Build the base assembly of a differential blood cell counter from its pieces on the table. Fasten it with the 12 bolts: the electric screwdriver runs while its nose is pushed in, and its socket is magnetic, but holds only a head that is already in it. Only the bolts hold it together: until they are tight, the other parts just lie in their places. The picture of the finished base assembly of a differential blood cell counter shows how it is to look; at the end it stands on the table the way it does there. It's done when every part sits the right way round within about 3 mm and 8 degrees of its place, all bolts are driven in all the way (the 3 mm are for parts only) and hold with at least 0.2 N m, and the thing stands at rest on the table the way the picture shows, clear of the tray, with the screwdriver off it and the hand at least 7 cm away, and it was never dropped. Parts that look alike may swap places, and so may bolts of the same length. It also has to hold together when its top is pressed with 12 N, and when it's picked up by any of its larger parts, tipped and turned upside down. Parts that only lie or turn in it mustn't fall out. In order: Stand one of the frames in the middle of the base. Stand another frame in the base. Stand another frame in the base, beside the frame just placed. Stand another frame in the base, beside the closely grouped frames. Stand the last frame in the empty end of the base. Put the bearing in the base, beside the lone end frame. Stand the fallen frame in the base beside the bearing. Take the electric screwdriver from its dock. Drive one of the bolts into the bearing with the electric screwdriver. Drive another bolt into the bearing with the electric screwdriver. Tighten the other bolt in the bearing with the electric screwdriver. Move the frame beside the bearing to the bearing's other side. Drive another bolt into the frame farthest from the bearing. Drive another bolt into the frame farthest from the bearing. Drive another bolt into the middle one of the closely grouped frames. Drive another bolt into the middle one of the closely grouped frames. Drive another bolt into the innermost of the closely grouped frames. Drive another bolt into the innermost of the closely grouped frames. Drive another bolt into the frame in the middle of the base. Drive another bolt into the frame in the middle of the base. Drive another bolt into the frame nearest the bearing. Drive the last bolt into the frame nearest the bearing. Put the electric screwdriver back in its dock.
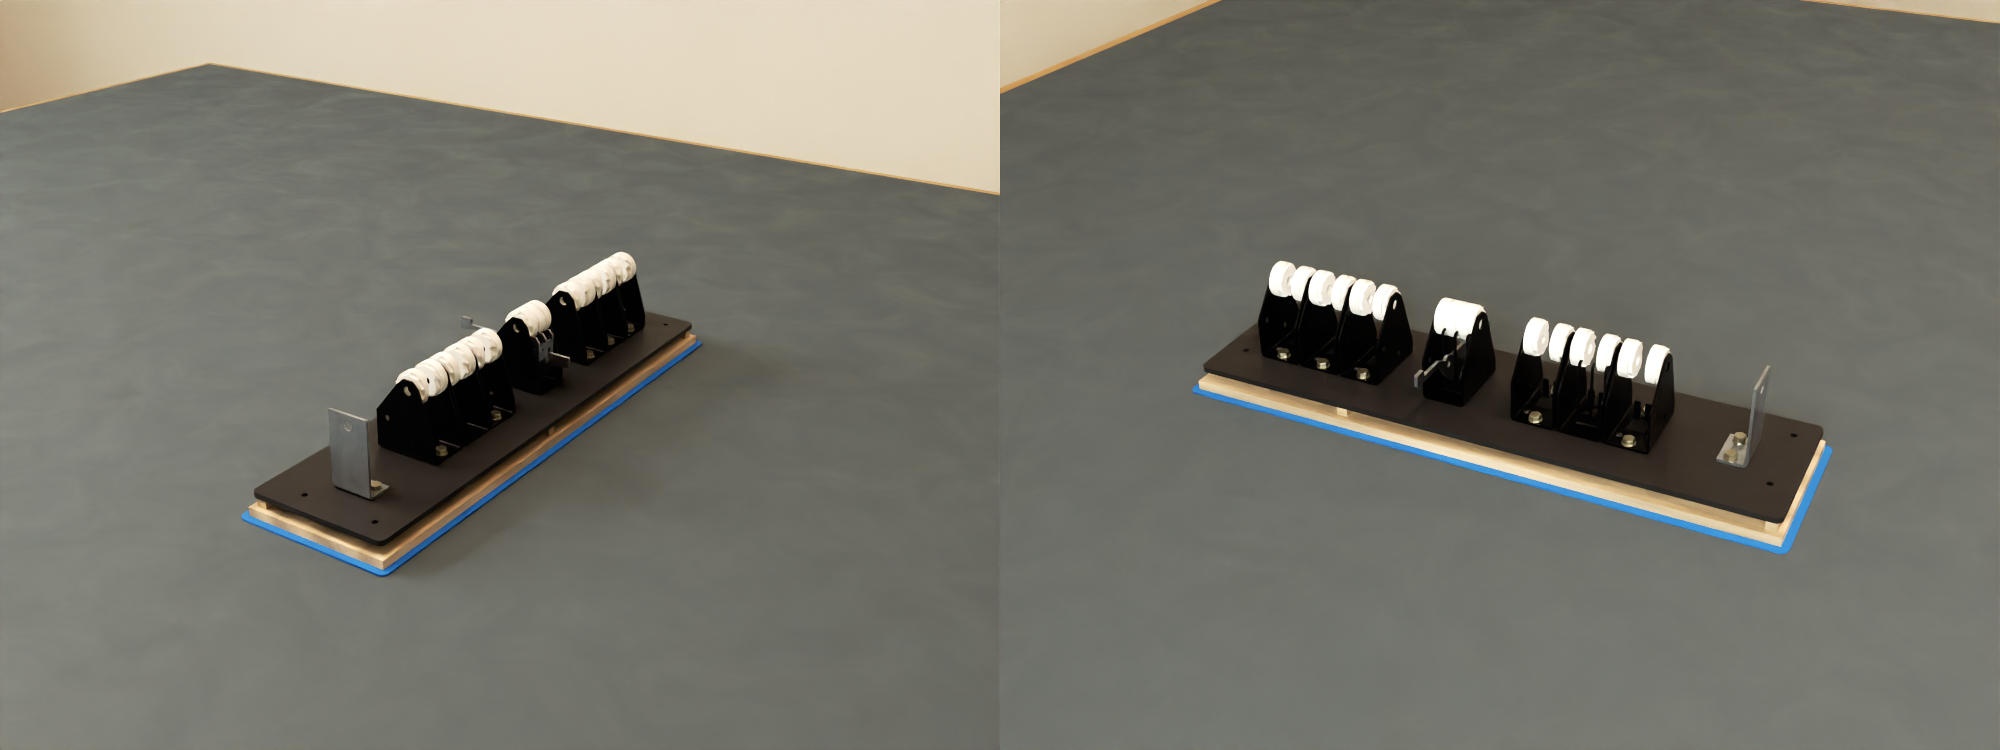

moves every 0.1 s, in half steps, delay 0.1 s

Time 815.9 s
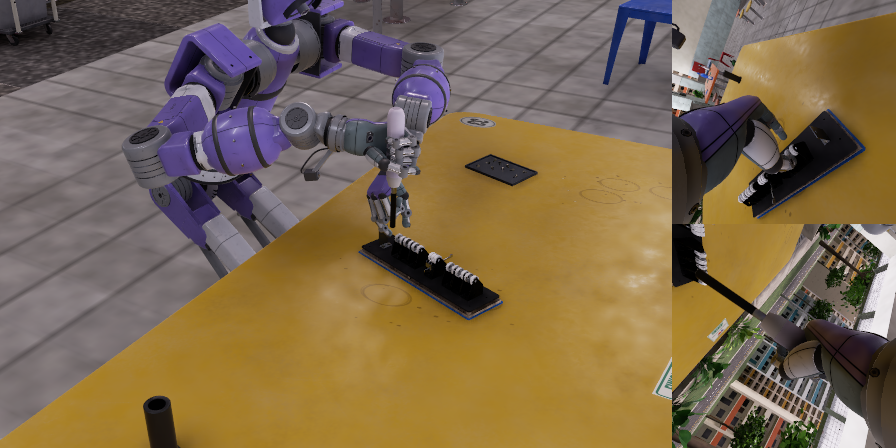C528 R528649581553506416584506554000t535564602i520538567m505537566r490536560e411658616 L524703628528594479579490561017t515476624i515431625m506457574r490460566e543653722

Rr499507494
hold
hold
Ri502509490
hold
hold
Rm500510492
hold
hold
Ri501509490
hold
hold
hold
hold
Ri500509490m500510493
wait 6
Ri501509490
hold
Rm501509492
hold
L502500499504500505500
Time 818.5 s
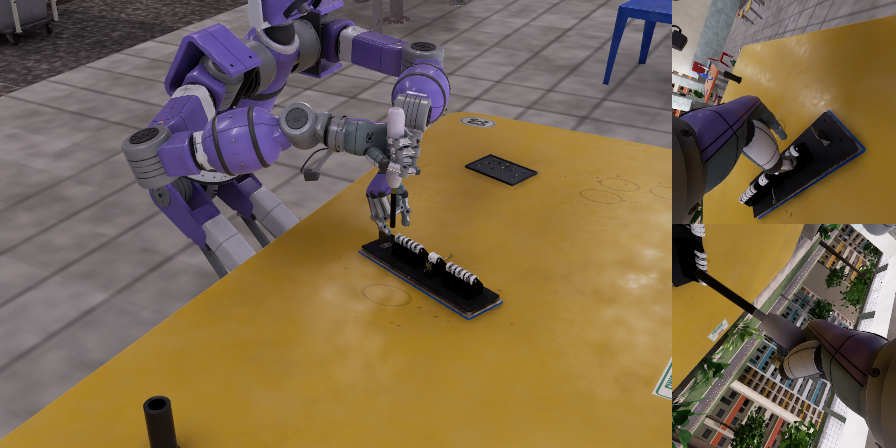C528 R528649581553506416584506554000t535564602i520538567m506537566r490536560e411658616 L523703628528594480579490561017t515476624i515431625m506457574r490460566e543653722

L506502500510498512500
Rm500510492 L506502500510498512500
Ri502509490
hold
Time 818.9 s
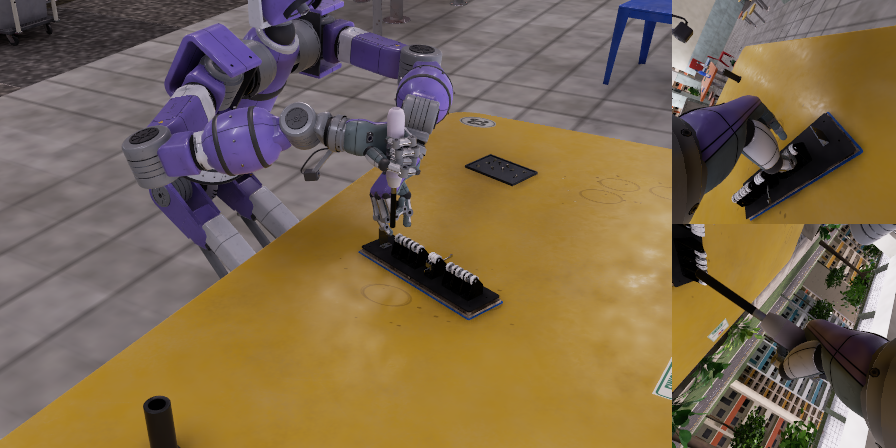C528 R528649581553506416584506554000t535564602i520538567m506537566r490536559e411658616 L524703628522596485579492561017t515476624i515431625m506457574r490460566e542654721

Rm499510492
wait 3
Ri501509490
L500502500
L502510499
Rr500508494 L501518498
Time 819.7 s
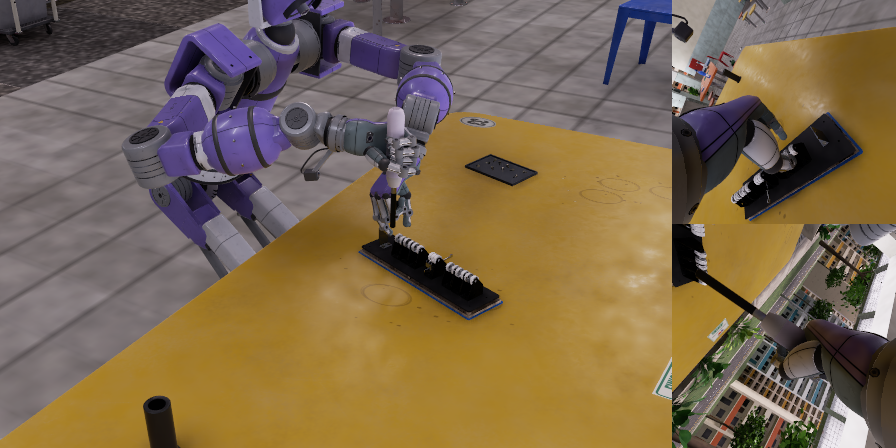C528 R528649581553506416584506554000t535564602i520538567m505537566r490536559e411658616 L524704628522596484579492561017t515476624i515431625m506457574r490460566e542654721

Ri500509490m500510493 L503518497
L502514499
L502512501
L502512499
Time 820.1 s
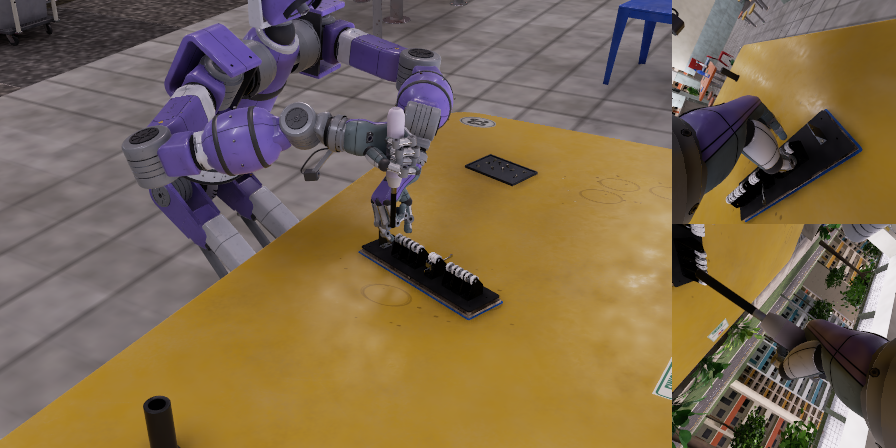C528 R528649581553506416584506554000t535564602i520538567m505537567r491536560e411658616 L525707628522596484579492561017t515476624i515431625m506457574r490460566e541656720

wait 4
Ri501509490
hold
Rr499507494
Lt500496500i499503500
Lt500495500i499504500
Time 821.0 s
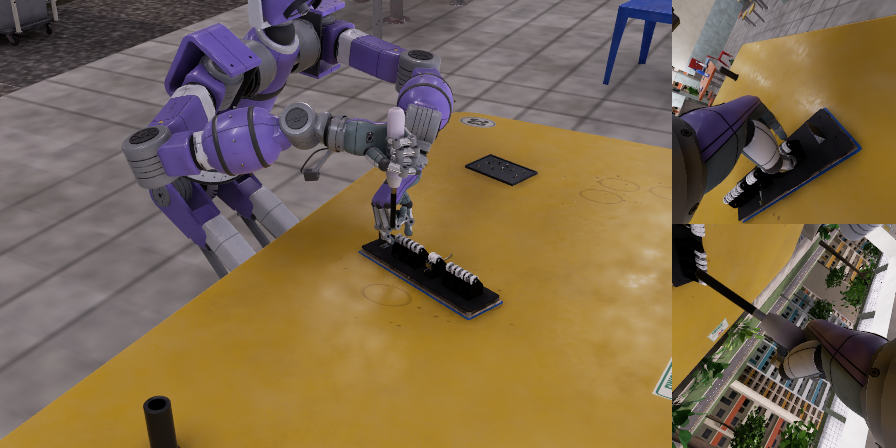C528 R528649581553506416584506554000t535564602i520538567m505537567r490536560e411658616 L525708627522596484579492561016t515475624i515431625m506457574r490460566e541657720

Lt500495500i500504500
Rm500509492 Lt500495500i500505500
Lt500496500i500505500
Ri502509490 Lt500496500i500505500
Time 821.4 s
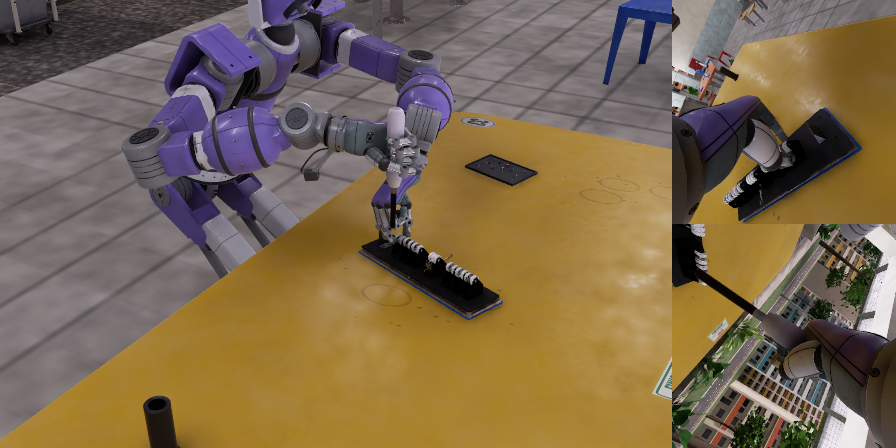C528 R528649581553506416584506554000t535564602i520538567m506537566r490536559e411658616 L525708627522596484579492561007t515469624i515437625m506457574r490460566e541657720

Lt500496500i501505500
Ri501507494r499506495 Lt500499500i500501500
Rm500508495 Lt501495498i501505498m500500499
Rr499507496 Lt501491497i501509497m501500497r500500497
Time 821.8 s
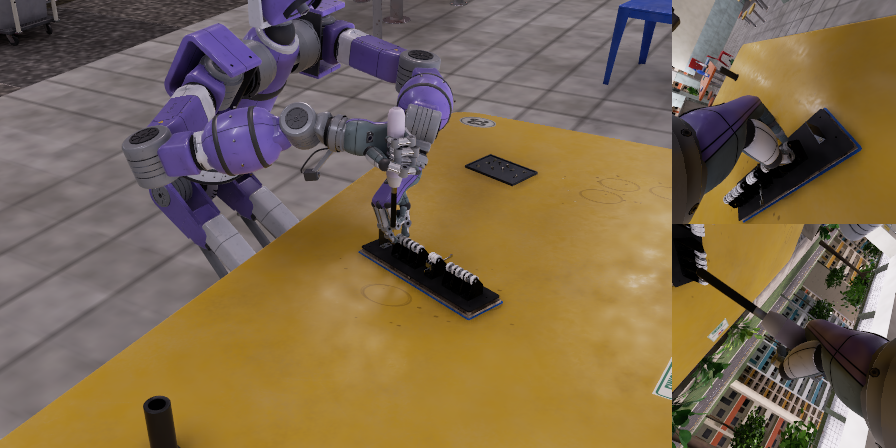C528 R528649581553506416584506554000t535564602i521540564m506539563r490537557e411658616 L525708627522596484579492561005t515467625i515438626m506457574r490460566e541657720

hold
Rm499508496r499507497 Lm500500497r500500497
Lm500500497r500500497
Lm500500497
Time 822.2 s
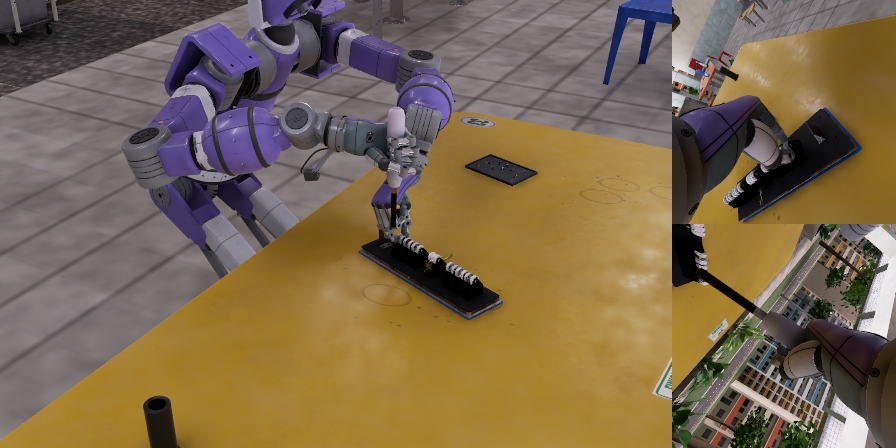C528 R528649581553506416584506554000t535564602i520540564m505540564r490538557e411658616 L525708627522596484579492561004t515467624i515439625m506457571r490460562e541657720

Rr499506497 Lm500500497r500500497
Lm500500497r500499497
Lm500500497
Ri501507495 Lm500500497r500499498
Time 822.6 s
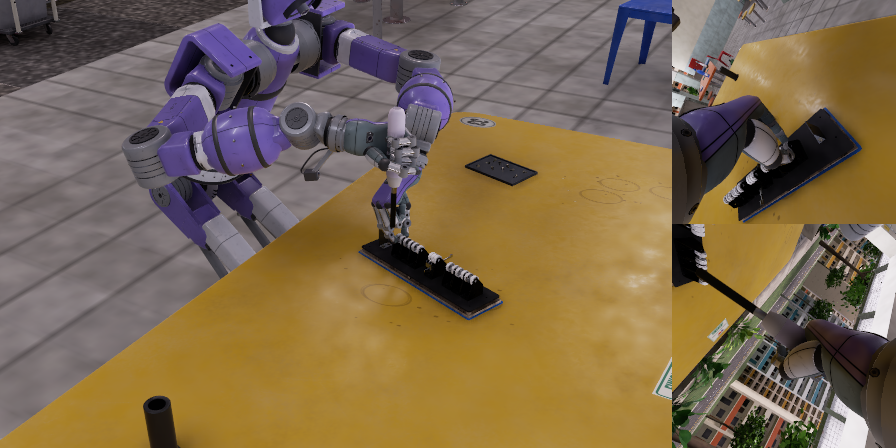C528 R528649581553506416584506554000t535564602i520540564m505540564r490538558e411658616 L525708627522596484579492561004t515467624i515439625m506457566r490459558e541657720

Lt501494498i501506498
Lt500498500i500502500m500500501r500501500
Lt500501500i500499500r500501501
Rr500505497 Lt500501500i500499500m500500502
